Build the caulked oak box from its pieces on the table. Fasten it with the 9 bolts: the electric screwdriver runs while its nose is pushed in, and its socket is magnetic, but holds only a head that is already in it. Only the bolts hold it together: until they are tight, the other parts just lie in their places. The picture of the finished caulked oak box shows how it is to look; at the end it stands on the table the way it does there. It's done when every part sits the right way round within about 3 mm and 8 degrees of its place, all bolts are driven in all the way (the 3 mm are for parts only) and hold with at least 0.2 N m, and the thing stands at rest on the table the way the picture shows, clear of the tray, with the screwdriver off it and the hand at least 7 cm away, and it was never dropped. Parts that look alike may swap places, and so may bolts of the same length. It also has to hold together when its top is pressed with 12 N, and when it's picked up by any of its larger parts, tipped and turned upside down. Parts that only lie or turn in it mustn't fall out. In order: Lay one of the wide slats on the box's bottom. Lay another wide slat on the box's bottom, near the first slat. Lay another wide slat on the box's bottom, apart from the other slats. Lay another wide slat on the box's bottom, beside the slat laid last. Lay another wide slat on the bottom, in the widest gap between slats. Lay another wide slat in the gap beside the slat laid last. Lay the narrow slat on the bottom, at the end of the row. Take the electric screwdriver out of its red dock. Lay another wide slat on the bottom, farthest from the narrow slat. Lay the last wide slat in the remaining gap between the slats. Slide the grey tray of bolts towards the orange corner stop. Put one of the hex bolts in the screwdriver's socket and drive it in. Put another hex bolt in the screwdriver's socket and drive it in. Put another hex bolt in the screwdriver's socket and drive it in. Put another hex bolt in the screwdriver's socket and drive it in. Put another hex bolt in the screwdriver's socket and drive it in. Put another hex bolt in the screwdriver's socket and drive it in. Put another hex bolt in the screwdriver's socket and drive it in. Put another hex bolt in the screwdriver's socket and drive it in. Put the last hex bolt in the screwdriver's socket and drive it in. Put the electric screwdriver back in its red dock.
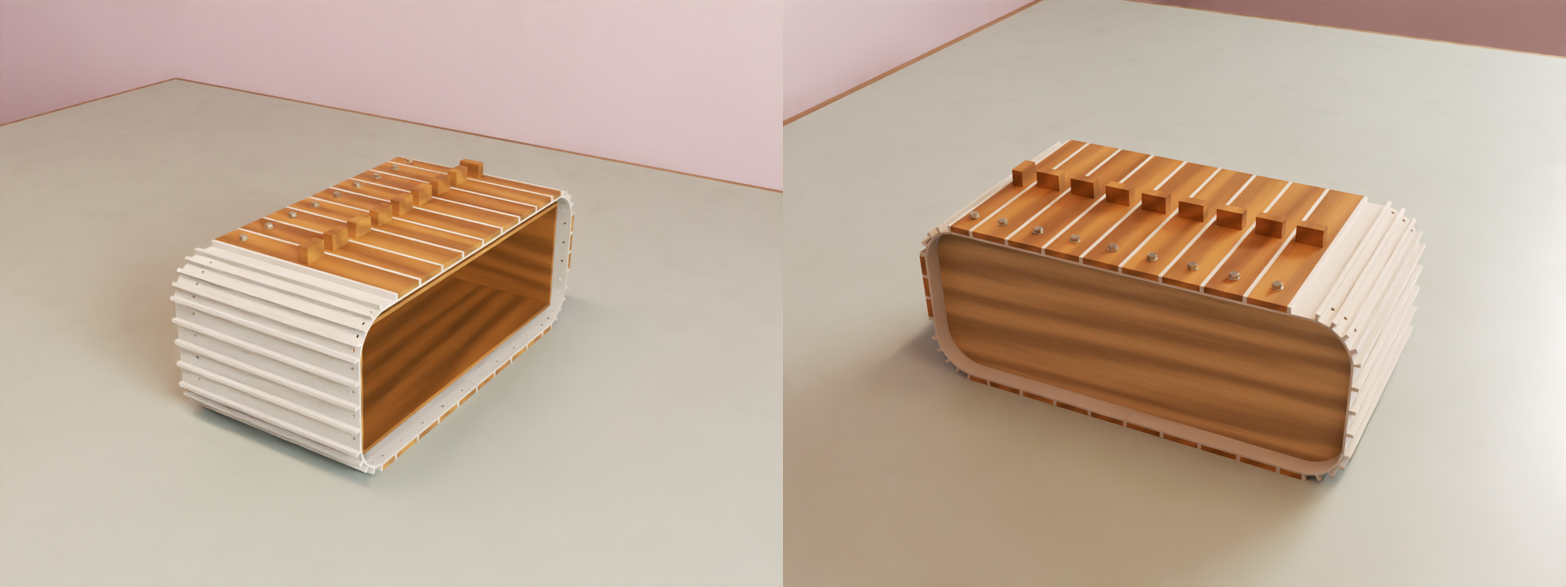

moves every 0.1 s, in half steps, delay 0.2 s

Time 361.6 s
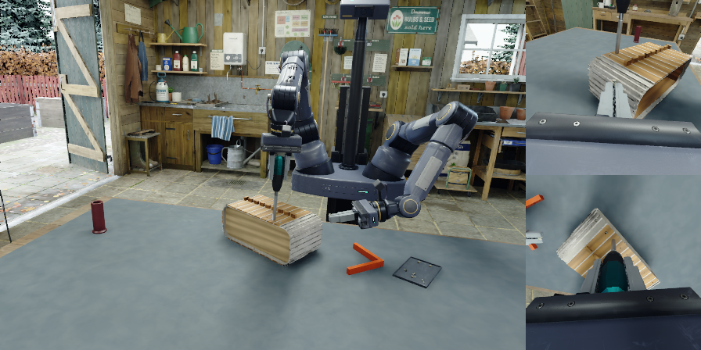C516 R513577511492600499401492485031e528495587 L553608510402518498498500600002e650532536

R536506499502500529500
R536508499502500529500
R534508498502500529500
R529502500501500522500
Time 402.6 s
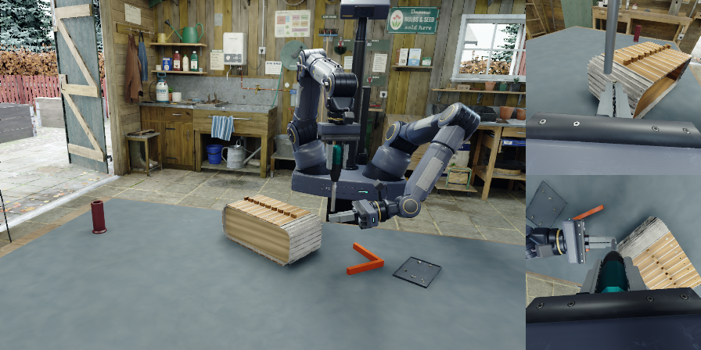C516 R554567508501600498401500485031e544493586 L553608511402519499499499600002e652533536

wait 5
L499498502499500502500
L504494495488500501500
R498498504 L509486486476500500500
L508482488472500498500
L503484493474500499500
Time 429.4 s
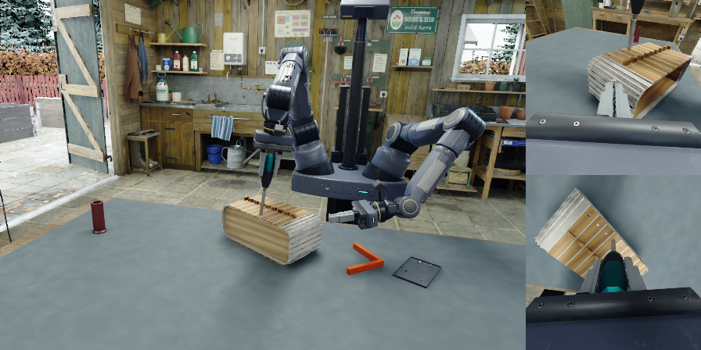C516 R507577519481598503403482485031e532492590 L553608511402518499498499600002e656537536

R535508496505498527500
R528502497505500522500
R519492498503500512500
R514478498
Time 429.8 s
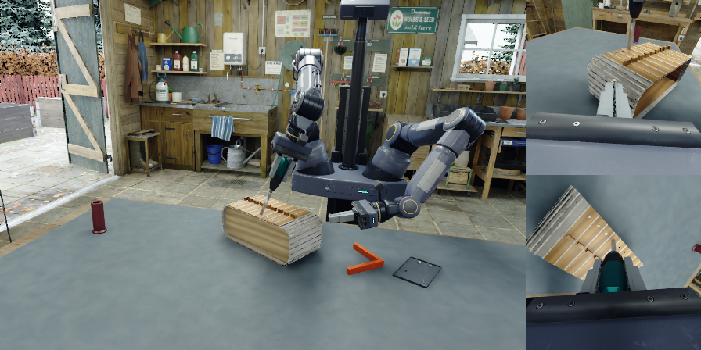C516 R514579518460591507409461483031e544494585 L553608511402518499498499600002e656537536

R531458495500500496500 L499498502
R556444489496502485500
R581450483493502472500
R596460479491502463500
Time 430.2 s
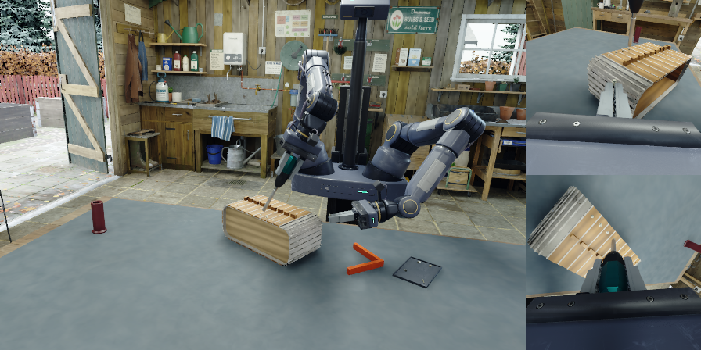C516 R519574516458590508410460483031e546493586 L553608511402518499498499600002e656537536

R604470476491500458500
R601478477490498460500
R593488481491498467500
R572498487493500477500e508504493
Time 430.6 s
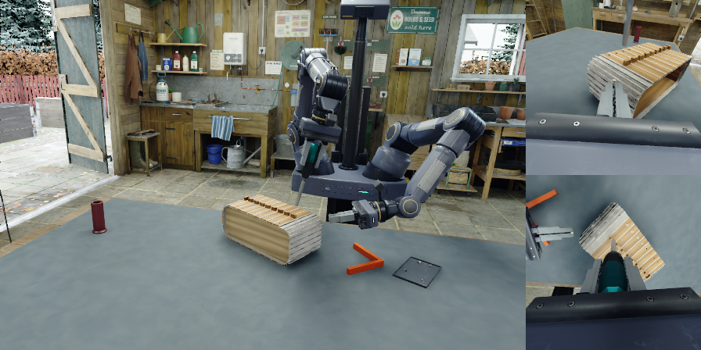C516 R538566512482598503403482486031e544492588 L553608511402518498498499600002e656537536

R543510493497500488500
R518514500
hold
hold
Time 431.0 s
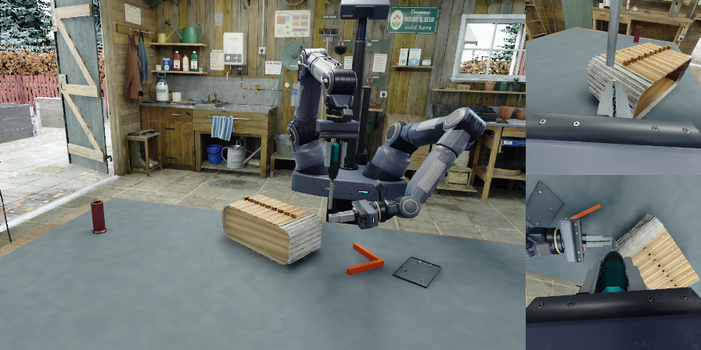C516 R554566508500600498401499486031e545493587 L553608511402518499498499600002e656537536

hold
hold
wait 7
L502494496491500500500
L507488490478500499500
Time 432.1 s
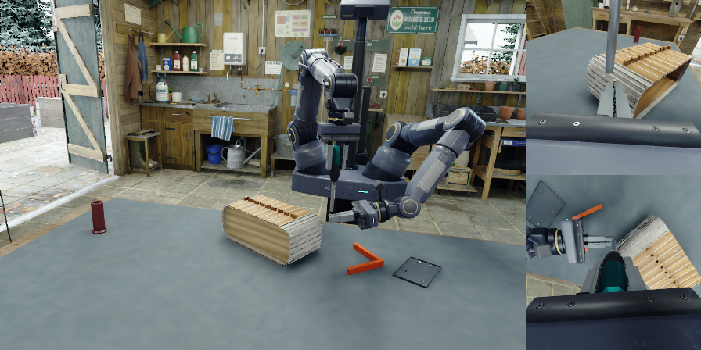C516 R554567508500600498401499486031e545493587 L553608511402518499498499600002e656537536

L505484489472500498500
L503484493472500498500
R500498500 L499486497482500500500
L500490500
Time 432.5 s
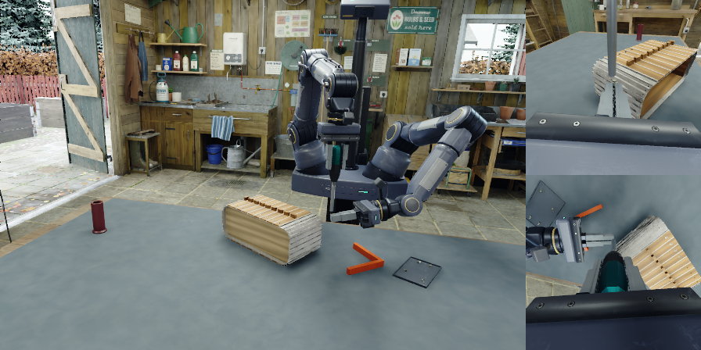C516 R554567508500600498401499486031e545493587 L554606509402518496498512599002e658535536

L500492500
L500494500
R498498504 L498494499
L498496499502500501500
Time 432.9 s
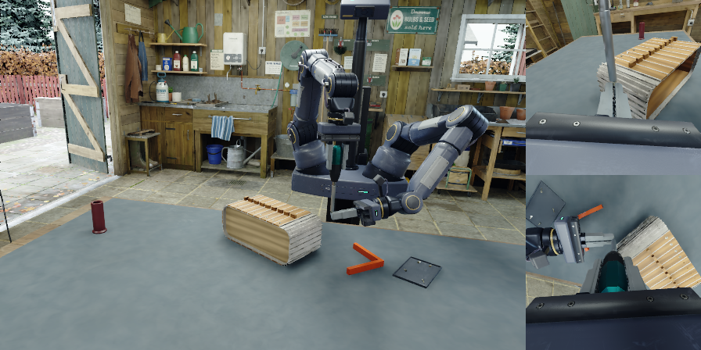C516 R554567508500600498401500486031e545493586 L554604508402518495498520598002e659535537

R498500504500488500500 L500496500511500501500
R500500504500468500500 L500496504520500500500
R500500504500446500500 L499496506523500502500
R498500504502430501500 L499496506522500504500
